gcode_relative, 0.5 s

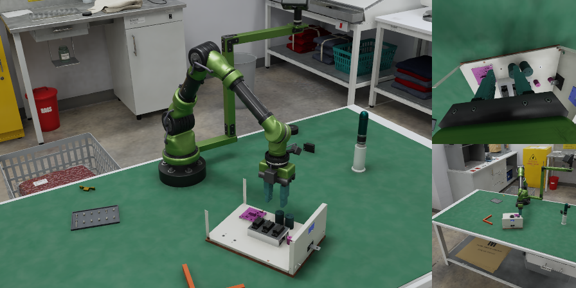R 410 125 86, 1 -1 -100, 89 45 1, 40. Camera 1417 -569 905, -79 40 -46, 47 88 -4

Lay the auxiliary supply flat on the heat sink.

G91 G1 X-70.5 Y84.8 Z-6.1 A-1.3 B-0.7 C0.0 S54.0
